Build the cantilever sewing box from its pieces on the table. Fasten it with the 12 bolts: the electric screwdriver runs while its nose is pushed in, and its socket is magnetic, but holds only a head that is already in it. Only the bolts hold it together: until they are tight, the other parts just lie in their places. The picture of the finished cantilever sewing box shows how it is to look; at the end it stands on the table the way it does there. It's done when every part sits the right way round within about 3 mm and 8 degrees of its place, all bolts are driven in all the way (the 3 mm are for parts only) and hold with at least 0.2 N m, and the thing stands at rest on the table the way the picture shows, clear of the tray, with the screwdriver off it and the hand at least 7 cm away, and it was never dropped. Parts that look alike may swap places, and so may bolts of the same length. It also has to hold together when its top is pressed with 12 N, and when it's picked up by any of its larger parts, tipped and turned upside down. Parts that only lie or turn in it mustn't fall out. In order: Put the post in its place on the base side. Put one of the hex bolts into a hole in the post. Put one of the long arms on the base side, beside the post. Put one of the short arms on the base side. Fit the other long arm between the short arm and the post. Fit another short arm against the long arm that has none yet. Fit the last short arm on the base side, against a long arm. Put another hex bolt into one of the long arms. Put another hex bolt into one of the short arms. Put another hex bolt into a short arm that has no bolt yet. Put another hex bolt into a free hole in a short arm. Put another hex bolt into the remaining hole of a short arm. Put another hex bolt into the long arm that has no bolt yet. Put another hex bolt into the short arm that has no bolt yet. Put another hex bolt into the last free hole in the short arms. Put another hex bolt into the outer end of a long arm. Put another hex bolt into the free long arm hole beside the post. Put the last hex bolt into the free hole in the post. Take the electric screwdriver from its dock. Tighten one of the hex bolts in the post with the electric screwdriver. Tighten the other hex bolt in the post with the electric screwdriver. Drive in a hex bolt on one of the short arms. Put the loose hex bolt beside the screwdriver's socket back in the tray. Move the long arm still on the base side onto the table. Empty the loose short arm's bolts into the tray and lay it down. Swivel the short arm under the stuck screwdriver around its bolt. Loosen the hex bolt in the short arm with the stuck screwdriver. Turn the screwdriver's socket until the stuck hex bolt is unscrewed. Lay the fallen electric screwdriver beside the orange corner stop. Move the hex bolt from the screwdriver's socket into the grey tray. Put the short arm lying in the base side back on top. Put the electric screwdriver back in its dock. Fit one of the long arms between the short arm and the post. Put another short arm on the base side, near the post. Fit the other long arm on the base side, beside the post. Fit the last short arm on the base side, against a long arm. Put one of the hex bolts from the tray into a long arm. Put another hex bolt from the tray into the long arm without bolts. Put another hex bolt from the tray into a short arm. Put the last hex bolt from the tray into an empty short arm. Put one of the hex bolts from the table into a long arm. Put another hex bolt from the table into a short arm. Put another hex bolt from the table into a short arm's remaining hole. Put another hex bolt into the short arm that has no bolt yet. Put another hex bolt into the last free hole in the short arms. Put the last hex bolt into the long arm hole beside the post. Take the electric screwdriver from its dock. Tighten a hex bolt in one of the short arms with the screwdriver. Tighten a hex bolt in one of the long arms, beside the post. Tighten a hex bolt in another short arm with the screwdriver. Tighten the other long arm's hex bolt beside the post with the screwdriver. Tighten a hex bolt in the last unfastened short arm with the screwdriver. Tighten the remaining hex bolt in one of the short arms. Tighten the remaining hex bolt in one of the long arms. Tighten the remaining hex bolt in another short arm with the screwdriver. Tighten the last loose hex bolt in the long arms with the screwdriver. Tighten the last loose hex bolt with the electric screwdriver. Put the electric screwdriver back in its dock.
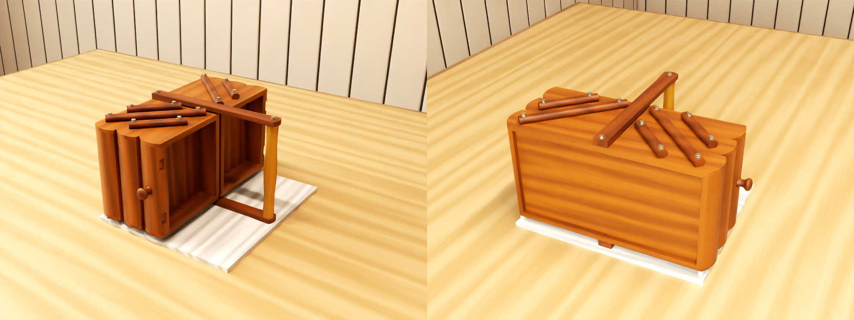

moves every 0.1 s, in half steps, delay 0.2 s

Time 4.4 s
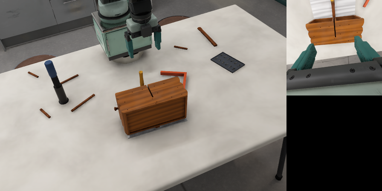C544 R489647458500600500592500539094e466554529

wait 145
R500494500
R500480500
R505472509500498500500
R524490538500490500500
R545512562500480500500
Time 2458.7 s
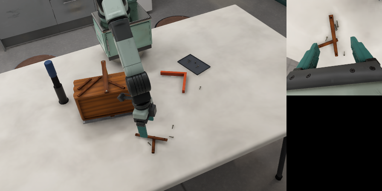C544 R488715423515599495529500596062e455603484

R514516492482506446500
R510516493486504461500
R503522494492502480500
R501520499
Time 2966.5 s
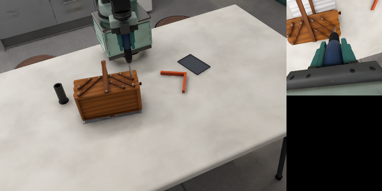C544 R473651471500600500598500518034e459549539

hold
hold
hold
R500508500
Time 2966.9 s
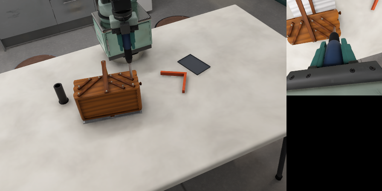C544 R473651471500600500598500518034e459549539

hold
hold
hold
R499508501
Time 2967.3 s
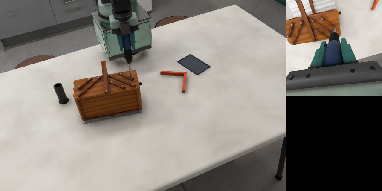C544 R473651471500600500598500518034e459549539

hold
hold
hold
hold
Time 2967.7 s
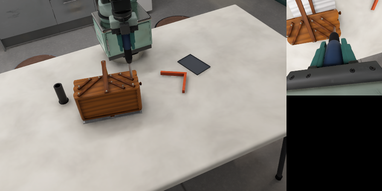C544 R473651471500600500598500518034e459549539

R500508500
hold
hold
hold
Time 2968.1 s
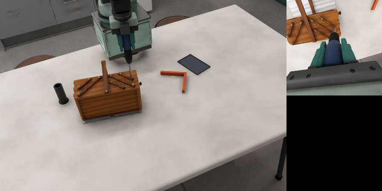C544 R473651471500600500598500518034e459549539

hold
hold
R500508500
hold
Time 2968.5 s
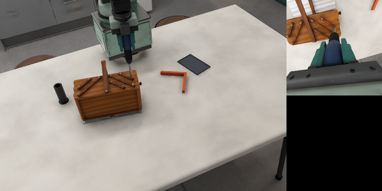C544 R473651471500600500598500518034e459549539

hold
hold
hold
R499508501
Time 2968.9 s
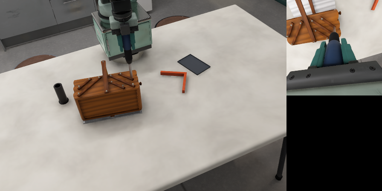C544 R473652471500600500598500518034e459549539

hold
hold
hold
R500508500
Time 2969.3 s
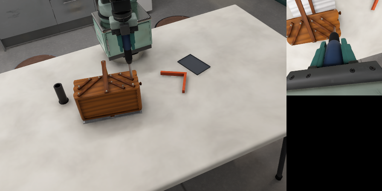C544 R472652471500600500598500518034e459549539

hold
hold
hold
hold
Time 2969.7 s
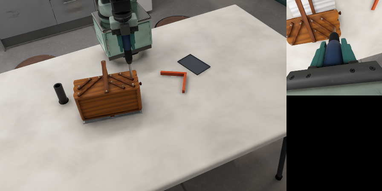C544 R473652471500600500598500518034e459549539

R500508500
hold
hold
hold
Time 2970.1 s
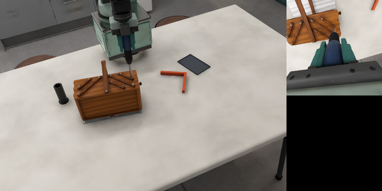C544 R473652471500600500598500518034e459549538

hold
R499508501
hold
hold
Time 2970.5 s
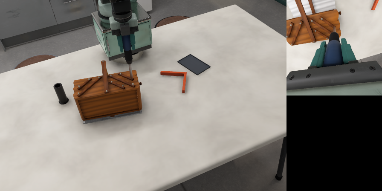C544 R473652471500600500598500518034e459549538

R500508500
hold
hold
hold
